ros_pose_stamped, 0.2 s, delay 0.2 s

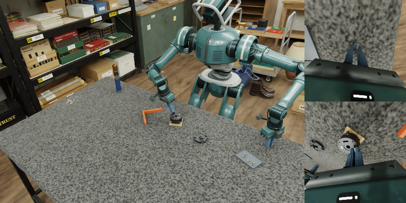R 459 -53 838, -13 31 -94, -32 -91 -25, 4. L 363 496 773, 0 0 -100, -88 48 0, 13. Base. Camera 1412 636 1671, -63 -56 -54, -63 78 -7
right_pose: {position: {x: 0.4590, y: -0.0532, z: 0.8381}, orientation: {x: -0.974, y: 0.150, z: 0.091, w: 0.144}}
right_gripper: {position: 0.0037}
left_pose: {position: {x: 0.3634, y: 0.4957, z: 0.7726}, orientation: {x: 0.509, y: -0.861, z: 0.001, w: 0.001}}
left_gripper: {position: 0.0130}
base: {forward: 0.0000, left: 0.0000, turn_left: 0.000}

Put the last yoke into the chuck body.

right_pose: {position: {x: 0.4619, y: -0.0472, z: 0.8373}, orientation: {x: -0.980, y: 0.162, z: 0.103, w: 0.049}}
right_gripper: {position: 0.0000}
left_pose: {position: {x: 0.3636, y: 0.4957, z: 0.7726}, orientation: {x: 0.510, y: -0.860, z: 0.001, w: 0.001}}
left_gripper: {position: 0.0000}
